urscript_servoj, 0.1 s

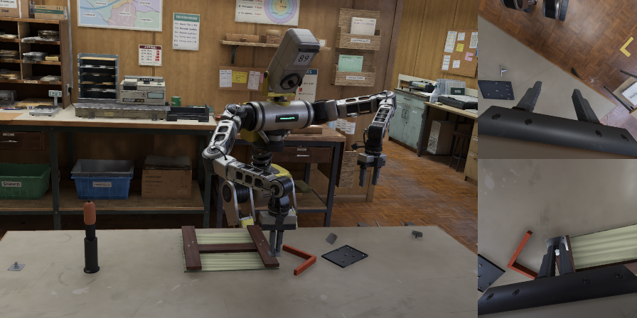R joints 62 43 -64 67 69 -88 40, 534 -328 847, 0 0 -100, -35 -94 0, 9. L joints 117 54 -125 118 -82 70 -123, 390 227 953, 2 -3 -100, 2 100 -3, 60. Torso joints 421. Base. Camera 1575 -1142 1515, -81 51 -28, 51 85 6
servoj([1.0830, 0.7455, -1.1154, 1.1711, 1.2098, -1.5325, 0.7066]) # right
rq_move(234) # right
servoj([2.0421, 0.9441, -2.1847, 2.0618, -1.4338, 1.2203, -2.1529]) # left
rq_move(116) # left
set_torso([0.421])
set_base([0.000, 0.000, 0.0000])

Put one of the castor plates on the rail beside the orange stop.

servoj([1.0820, 0.7459, -1.1149, 1.1721, 1.2103, -1.5328, 0.7073]) # right
rq_move(254) # right
servoj([2.0141, 0.9596, -2.1914, 1.9566, -1.4286, 1.2365, -2.2538]) # left
set_base([0.000, 0.000, 0.0002])
